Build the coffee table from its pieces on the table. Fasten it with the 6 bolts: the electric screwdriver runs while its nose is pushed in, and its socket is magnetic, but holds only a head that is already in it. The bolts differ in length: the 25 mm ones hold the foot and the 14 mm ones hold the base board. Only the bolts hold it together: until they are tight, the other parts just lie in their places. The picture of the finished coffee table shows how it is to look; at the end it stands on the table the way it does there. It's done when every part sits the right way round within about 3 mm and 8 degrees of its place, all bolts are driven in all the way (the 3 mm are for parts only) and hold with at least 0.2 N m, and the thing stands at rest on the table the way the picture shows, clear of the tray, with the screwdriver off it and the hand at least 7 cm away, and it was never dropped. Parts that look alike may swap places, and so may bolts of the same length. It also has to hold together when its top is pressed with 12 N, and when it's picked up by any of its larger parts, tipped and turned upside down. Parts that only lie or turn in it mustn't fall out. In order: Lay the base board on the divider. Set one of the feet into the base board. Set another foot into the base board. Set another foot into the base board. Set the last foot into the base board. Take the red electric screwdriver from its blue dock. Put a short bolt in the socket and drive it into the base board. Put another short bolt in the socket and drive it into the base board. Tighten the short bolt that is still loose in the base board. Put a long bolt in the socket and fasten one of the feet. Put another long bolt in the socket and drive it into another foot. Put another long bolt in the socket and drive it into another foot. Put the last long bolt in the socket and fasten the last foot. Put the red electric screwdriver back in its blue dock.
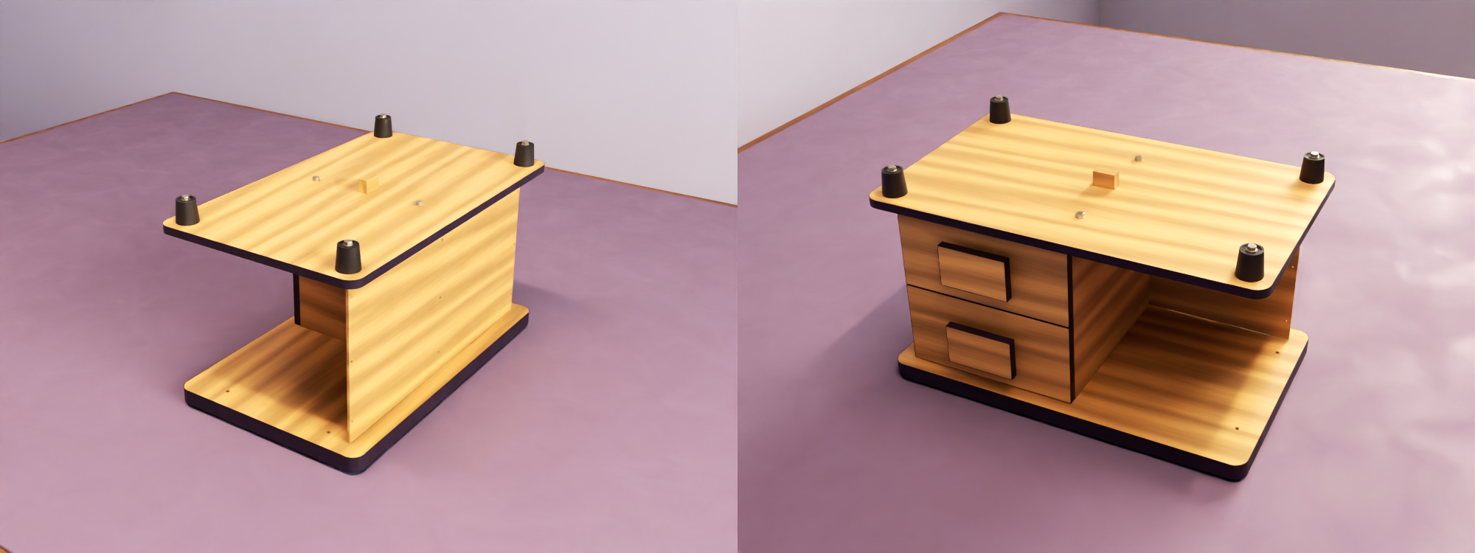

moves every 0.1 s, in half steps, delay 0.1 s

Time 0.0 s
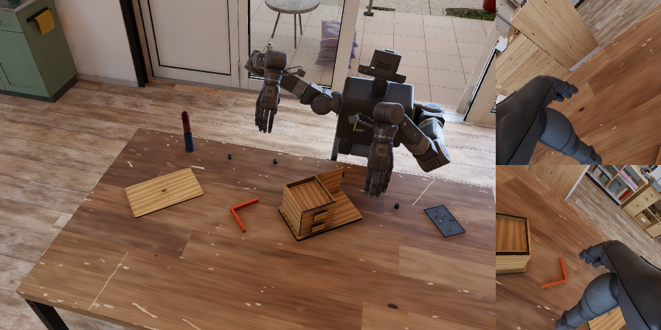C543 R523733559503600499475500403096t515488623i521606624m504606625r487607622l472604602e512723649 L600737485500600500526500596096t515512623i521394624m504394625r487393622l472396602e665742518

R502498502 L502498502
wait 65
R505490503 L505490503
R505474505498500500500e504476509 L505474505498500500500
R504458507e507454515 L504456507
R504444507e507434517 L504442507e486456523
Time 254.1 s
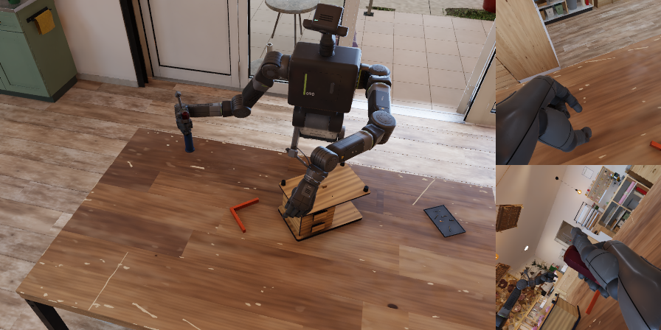C543 R439782622580472447442488419000t564597577i522553595m505542585r489539578l470554581e491798676 L534768478459591511526500596015t515474625i515432626m507457574r490459566l479461559e622731545

R502476500496500499500i500497496l501499499
R502466500496500499500i500497496m500499494r500499496l500499499
R500458500496500499500i500497496m500499494
R500444500496502501500i500497496m500499494r500499496l500499499
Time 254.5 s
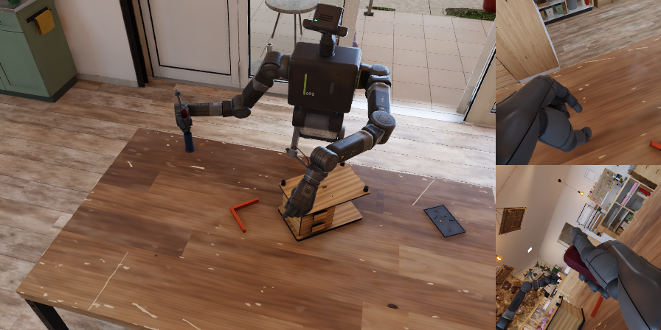C543 R438776622579469448442487420000t564597577i521551594m505541583r489538577l470553580e491798676 L534767478459591511526500596015t515474625i515432626m507457574r490459566l479461559e622731545

R500432498496500501500i500497496m500499494r500499496
R500422500498500500500i500497496m500499494l500499498
R500414500i500497496m500499494r500499496
R502414502i500497495m500499494r500499496l500499498
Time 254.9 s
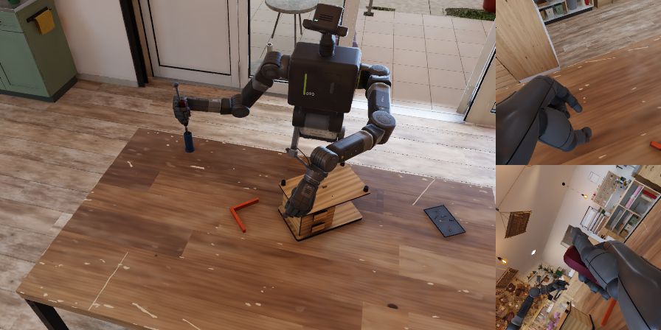C543 R438761622579468448441485420000t564597577i522549593m505539582r489537576l470552579e489797676 L534767478459591511526500596015t515474625i515432626m507457574r490459566l479461559e622731545

R504418501r500499496
R504418501i500497495m500499494r500500496l500499498
R504418501r499500495
R503418504i500497496l500499498e474478513
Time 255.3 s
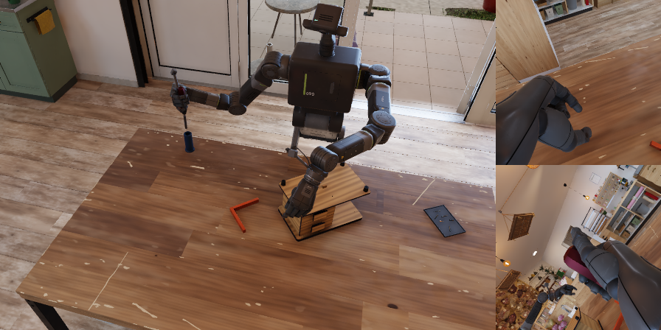C543 R438742622579468448441485420000t564597577i521547591m505538581r489535575l470550579e485794678 L534767478459591511526500596015t515474625i515432626m507457574r490459566l479461559e622731545

R503420504i500497496m500499494r500500496
R502422502r500500496
R504428501i500497495l501499498
R504444501m500499494r500500496
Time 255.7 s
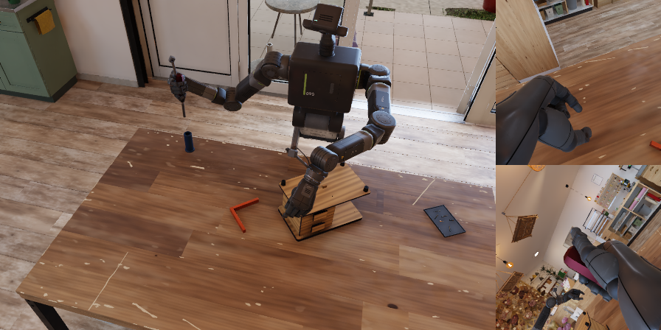C543 R438727623579468448442485420000t564597578i521546590m506537580r489534574l471549578e479789680 L534767478459591511526500596015t515474625i515432626m507457574r490459566l479461559e622731545

R504460499
R504478499i500497496r500500495l500499498
R504490501i500497496m499500494
Rl500499498
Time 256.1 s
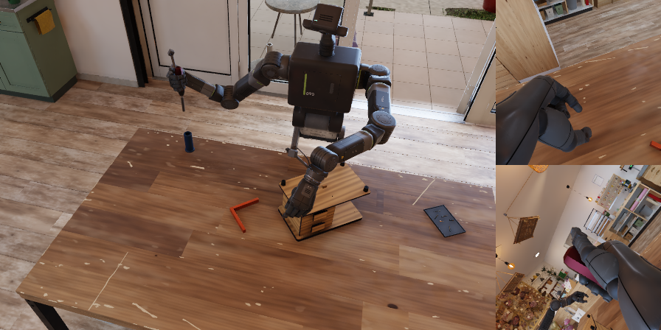C543 R438724622579468448441485420000t564597578i521544589m506536579r490534573l471548578e478787680 L534767478459591511526500596015t515474625i515432626m507457574r490459566l479461559e622731545

Ri500497495m499500494r499500495l500499498
hold
Rm500500494l500499498
Rm500500494
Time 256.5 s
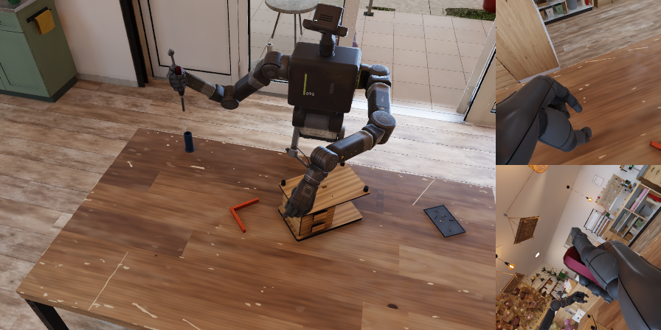C543 R438724622579468448441485420000t564597578i521543588m505535577r489533572l471547577e478787680 L534767478459591511526500596015t515474625i515432626m507457574r490459566l479461559e622731545

Ri500498495r500500495l500499498
R502496500500500502500m500500494
Ri500498495l500499498
R504496501m500500494
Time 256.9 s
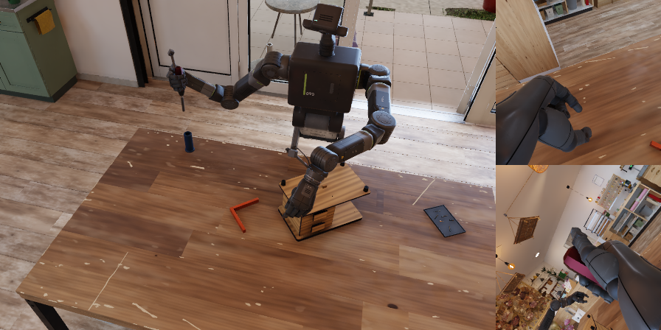C543 R438724622579468448441485420000t564597578i521542588m506534577r489532571l471546577e477787680 L534767478459591511526500596015t515474625i515432626m507457574r490459566l479461559e622731545

Ri500498495
Rl500499498
Ri500498495m499500494r499500495
hold
Ri500498495
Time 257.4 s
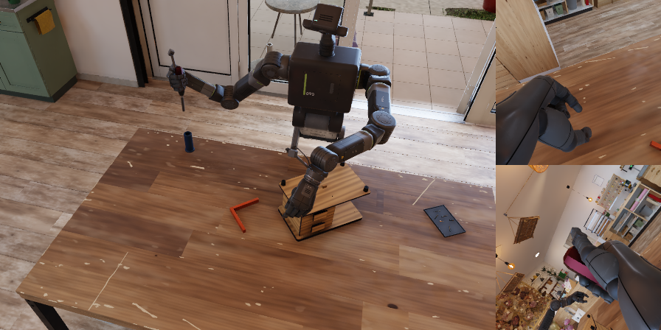C543 R438724622579468448441485420000t564597578i521542587m506534576r489532570l471545576e478787680 L534767478459591511526500596015t515474625i515432626m507457574r490459566l479461559e622731545

Rm500500494l500499498
Ri500498495
hold
Ri500498495m500500494
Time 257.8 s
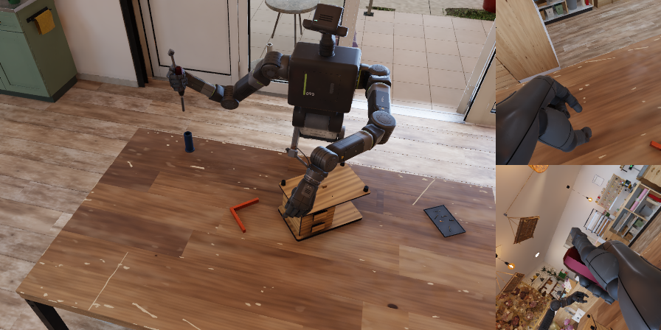C543 R438724622579468448441485420000t564597578i521541587m506533576r489531570l471544576e478787680 L534767478459591511526500596015t515474625i515432626m507457574r490459566l479461559e622731545

Rr500500495l500499498
hold
Ri500498495m499500493
Rl500499498
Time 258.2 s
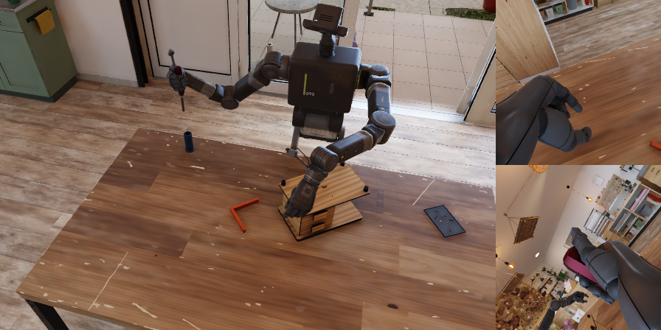C543 R438724622579468448441485420000t564597578i521541586m506533575r489531570l471543576e478787680 L534767478459591511526500596015t515474625i515432626m507457574r490459566l479461559e622731545

hold
Ri500498495r499501495
Rl500499497
hold
Ri500498495
hold
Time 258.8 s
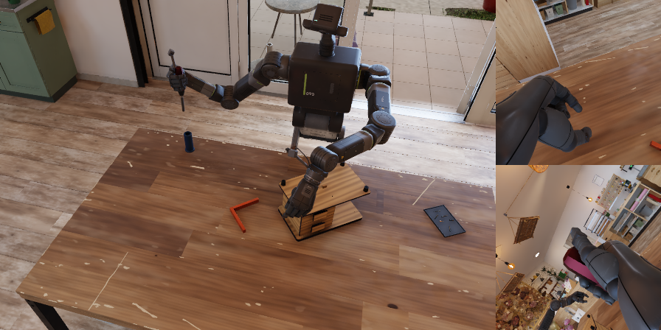C543 R438724622579468448441485420000t564597578i521540586m505532574r489530569l471542575e478787680 L534767478459591511526500596015t515474625i515432626m507457574r490459566l479461559e622731545

hold
hold
Rr500501495
hold
Ri500498495
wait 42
B500502500
B501508500
B501516500
B501525500
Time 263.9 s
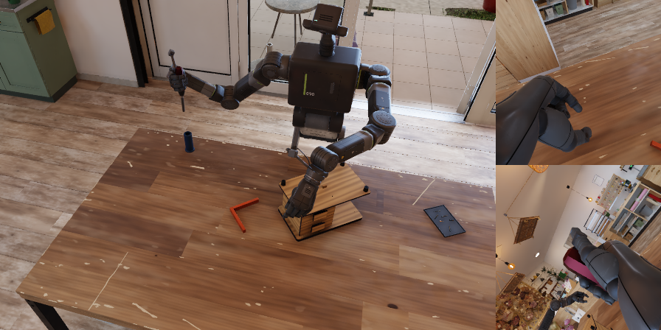C543 R439724622579468448441485420000t564597578i521540586m505532574r490530569l471542575e481787679 L535767477460591511527500596015t515474625i515432626m507457574r490459566l479461559e625731543

B502534500
B503541500
B503547500
B503554500
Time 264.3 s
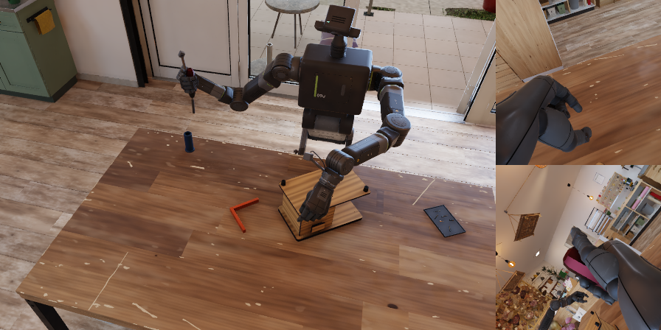C543 R458724616579468448441485420000t564597578i521540586m505532574r490530569l471542575e497787673 L553767471459591511526500596015t515474625i515432626m507457574r490459566l479461559e642731538

B503559500
B504564500
B504567500
B504568500
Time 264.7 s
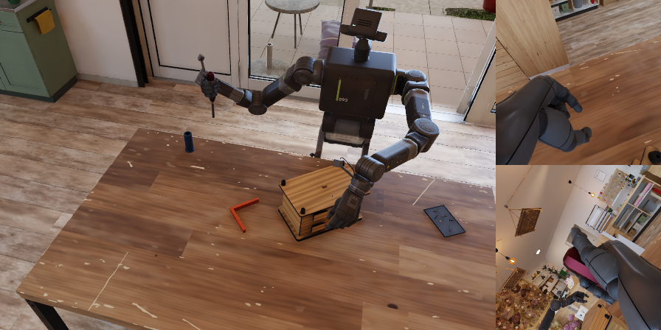C543 R484724607579468448441485420000t564597578i521540586m505532574r490530569l471542575e523787664 L580767462459591511526500596015t515474625i515432626m507457574r490459566l479461559e668731529

B504569500
B504568499
B504568499
B504565500
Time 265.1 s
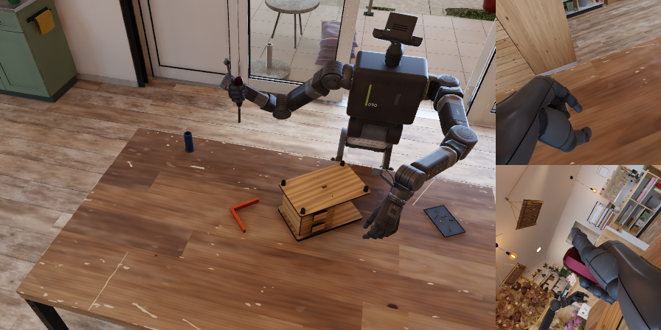C543 R509724599579468448441485420000t564597578i521540586m505532574r490530569l471542575e552787655 L604768454459591511527500596015t515474625i515432626m507457574r490459566l479461559e696731520

B504563500
B503558500
B503552500
B503546500
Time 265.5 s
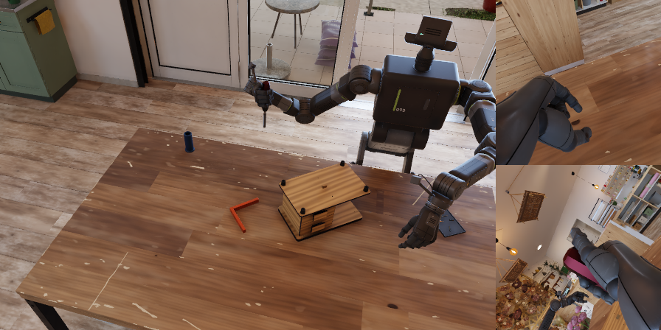C543 R535724590579468448441485420000t564597578i521540586m505532574r490530569l471542575e576787647 L630768445459591511527500596015t515474625i515432626m507457574r490459566l479461559e720731512

B502539500
B502531500
B501523500
B501515500
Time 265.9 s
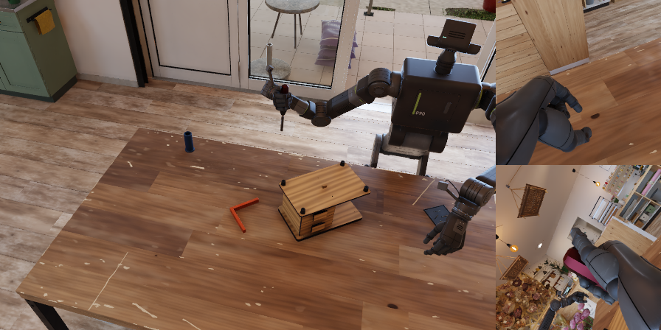C543 R551724585579468448441485420000t564597578i521540586m505532574r490530569l471542575e590787642 L646768440459591511527500596015t515474625i515432626m507457574r490459566l479461559e734731507

R498498502
hold
hold
hold
